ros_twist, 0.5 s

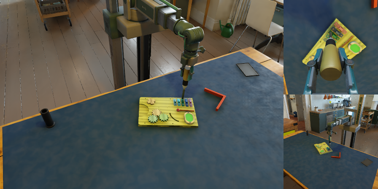R 630 -1 195, 0 0 -100, 97 24 0, 34. Base. Camera 1320 -602 872, -66 33 -67, 45 90 0

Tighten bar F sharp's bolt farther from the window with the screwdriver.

twist: {linear: {x: -0.001, y: -0.003, z: 0.000}, angular: {x: 0.00, y: 0.01, z: -0.74}}
gripper: {position: 0.024}
cmd_vel: {linear: {x: 0.000, y: 0.000}, angular: {z: 0.000}}
